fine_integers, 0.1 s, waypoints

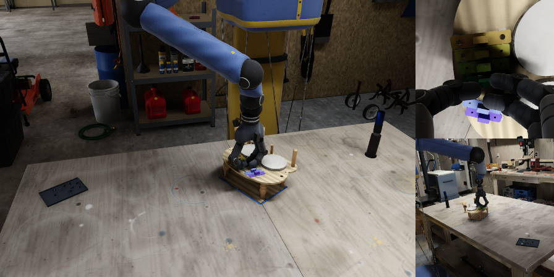R 652 -329 99, 0 0 -100, -31 95 0, 5, tips 0 -16 158, 15 16 160, -15 8 159. Base. Camera 1607 -702 793, -84 20 -50, 23 97 0
65238,-32935,9940,-4869,31014,32,515,0,-1574,15835,1517,1565,16039,-1517,817,15910,0,0,0

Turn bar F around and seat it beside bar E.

64979,-33073,10026,-4868,31015,30,0,0,-1421,15736,1517,1165,15839,-1517,805,15916,26,21,1
